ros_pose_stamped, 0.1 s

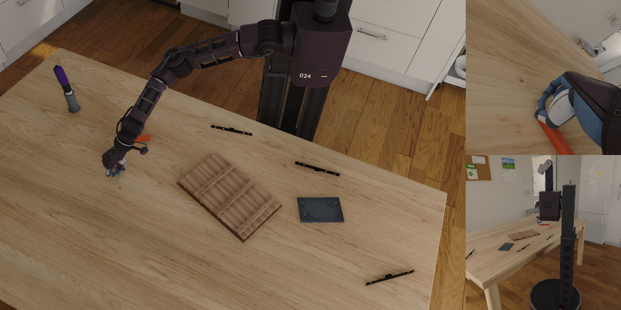R 323 -662 8, 0 1 -100, 61 -79 0, 0, tips 16 33 90, 16 43 91, 6 38 53, -9 36 47, -18 35 43. Base. Camera 1164 -323 1208, -62 5 -79, 0 100 6
pose: {position: {x: 0.3231, y: -0.6619, z: 0.0076}, orientation: {x: -0.947, y: -0.322, z: -0.002, w: 0.003}}
gripper: {position: 0.0000}
thumb: {thumb_x: 0.0160, thumb_y: 0.0328, thumb_z: 0.0903}
index: {index_x: 0.0165, index_y: 0.0435, index_z: 0.0910}
middle: {middle_x: 0.0058, middle_y: 0.0381, middle_z: 0.0526}
ring: {ring_x: -0.0086, ring_y: 0.0361, ring_z: 0.0470}
little: {little_x: -0.0181, little_y: 0.0354, little_z: 0.0430}
base: {forward: 0.0000, left: 0.0000, turn_left: 0.000}

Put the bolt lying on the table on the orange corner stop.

pose: {position: {x: 0.3212, y: -0.6615, z: 0.0287}, orientation: {x: -0.947, y: -0.322, z: -0.002, w: 0.004}}
thumb: {thumb_x: 0.0151, thumb_y: 0.0367, thumb_z: 0.0887}
index: {index_x: 0.0170, index_y: 0.0396, index_z: 0.0886}
middle: {middle_x: 0.0058, middle_y: 0.0382, middle_z: 0.0525}
ring: {ring_x: -0.0090, ring_y: 0.0365, ring_z: 0.0474}
little: {little_x: -0.0178, little_y: 0.0355, little_z: 0.0431}
